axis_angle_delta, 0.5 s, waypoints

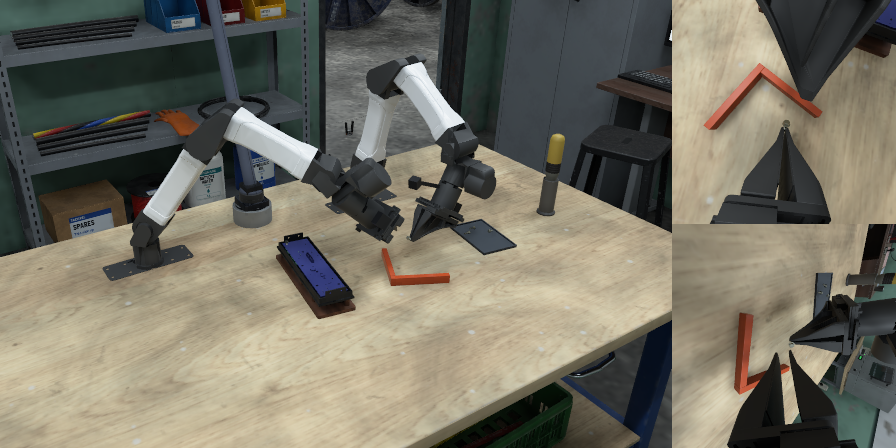R 367 166 89, 16 72 -68, -5 69 72, 14. L 381 222 64, 7 -52 -85, -100 -3 -7, 2. Camera 1456 -687 853, -74 48 -48, 54 84 0

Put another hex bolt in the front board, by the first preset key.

right position: 0.3 0.2 0.0; rotation: 0.81 -0.58 0.13 0.7
left position: -0.6 -1.2 0.1; rotation: -0.96 0.28 0.01 2.2; gripper: 0.0
